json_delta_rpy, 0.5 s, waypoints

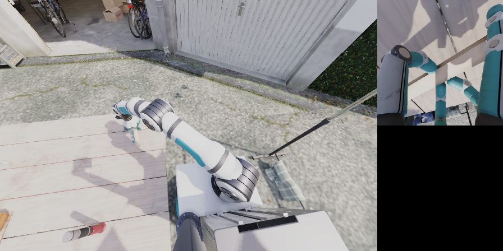R 543 506 829, 0 0 -100, 20 -98 0, 25, tips 0 -22 132, 98 -32 141, 11 16 132, -10 16 132, -100 -32 140. Base. Head -8 58. Camera 11 181 1655, 52 -8 -85, -14 -99 0

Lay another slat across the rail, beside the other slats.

{"arm": {"position": {"x": -0.6, "y": 0.8, "z": 37.7}, "rotation": {"roll": -0.2, "pitch": 0.2, "yaw": 0.0}, "grip": 0.06, "thumb": {"thumb_x": 0.0, "thumb_y": 8.0, "thumb_z": -5.0}, "index": {"index_x": -6.9, "index_y": 2.0, "index_z": 3.1}, "middle": {"middle_x": -1.1, "middle_y": -7.1, "middle_z": -4.0}, "ring": {"ring_x": 1.0, "ring_y": -7.0, "ring_z": -4.0}, "little": {"little_x": 0.2, "little_y": 0.1, "little_z": 0.2}}, "head": {"pan": -0.1, "tilt": -0.1}}
